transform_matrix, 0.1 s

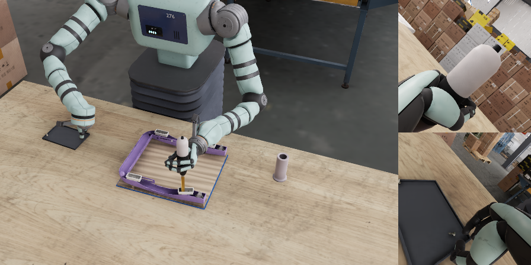R 422 -195 17, 7 -15 -99, -91 -41 0, 5, tips 15 27 90, 15 52 92, 6 37 62. L 592 239 181, 71 -70 3, -70 -71 4, 0, tips 13 -34 101, 17 -38 104, 3 -36 101. Base. Camera 1477 688 1132, -71 -28 -64, -37 93 1
right matrix: 0.399 -0.914 0.069 0.422 -0.901 -0.405 -0.155 -0.195 0.169 0.000 -0.986 0.017; gripper: 0.005; thumb: 0.015 0.027 0.090; index: 0.015 0.052 0.092; middle: 0.006 0.037 0.062
left matrix: 0.006 -0.701 0.713 0.592 0.049 -0.712 -0.701 0.239 0.999 0.040 0.030 0.181; gripper: 0.000; thumb: 0.013 -0.034 0.101; index: 0.017 -0.038 0.104; middle: 0.003 -0.036 0.101
base: 0.000 0.000 0.000

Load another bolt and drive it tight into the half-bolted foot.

right matrix: 0.399 -0.914 0.068 0.423 -0.901 -0.405 -0.155 -0.194 0.170 0.000 -0.986 0.017
left matrix: 0.006 -0.701 0.713 0.592 0.059 -0.712 -0.700 0.239 0.998 0.046 0.037 0.177; thumb: 0.019 -0.048 0.095; index: 0.015 -0.017 0.091; middle: 0.004 -0.035 0.101
